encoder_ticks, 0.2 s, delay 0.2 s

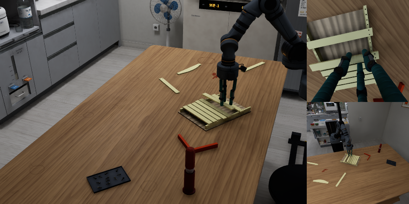R joints -23 -5 29 120 -6 36 -72, 477 215 76, -3 2 -100, -100 4 3, 35. Torso joints 704. Base. Camera 183 1760 945, 35 -80 -49, -92 -39 -2
1790,1987,2380,3419,1979,2463,1228,35,704,0,0,2048

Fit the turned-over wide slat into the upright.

1794,1989,2410,3445,1992,2400,1240,31,704,0,0,2048
